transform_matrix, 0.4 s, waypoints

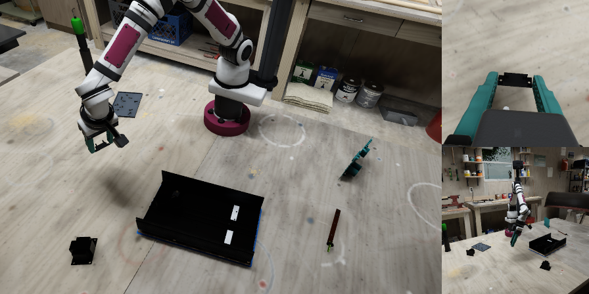R 371 -240 871, -18 -33 -92, -91 40 3, 43. Camera 760 214 1432, -67 -20 -72, -36 93 8
matrix: -0.364 -0.914 -0.180 0.371 -0.851 0.405 -0.335 -0.240 0.379 0.032 -0.925 0.871; gripper: 0.043

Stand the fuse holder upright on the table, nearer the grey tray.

matrix: -0.129 -0.980 -0.151 0.331 -0.670 0.199 -0.715 -0.260 0.731 0.009 -0.682 0.848; gripper: 0.033
